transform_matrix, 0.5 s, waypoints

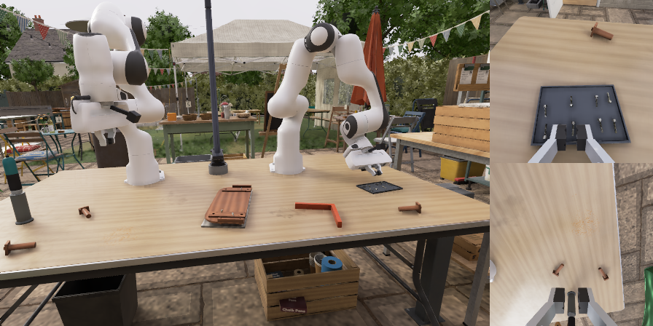R 519 -329 271, 0 0 -100, 96 -28 0, 15. L 352 654 55, 76 10 -64, 13 -99 0, 11. Camera 1301 -38 380, -96 13 -25, 14 99 -3
right matrix: 0.279 0.960 0.003 0.519 0.960 -0.279 0.001 -0.329 0.001 0.003 -1.000 0.271; gripper: 0.015
left matrix: 0.638 0.130 0.759 0.352 0.084 -0.992 0.099 0.654 0.765 0.001 -0.644 0.055; gripper: 0.011

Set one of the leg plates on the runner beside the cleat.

right matrix: 0.279 0.960 0.003 0.520 0.960 -0.279 0.001 -0.329 0.001 0.003 -1.000 0.271
left matrix: 0.643 0.044 0.764 0.393 0.030 -0.999 0.033 0.660 0.765 0.002 -0.644 0.020
